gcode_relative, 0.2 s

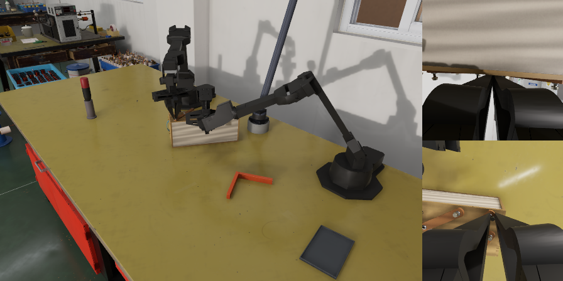R 382 -123 143, -1 3 -100, 94 -34 -2, 6. L 277 -64 135, -56 -77 -31, 81 -59 -1, 0. Camera 1002 781 664, -58 -64 -50, -74 67 1

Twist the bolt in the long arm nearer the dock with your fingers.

T1 G91 G1 X0.0 Y0.0 Z0.0 A0.0 B0.0 C0.0 S0.0
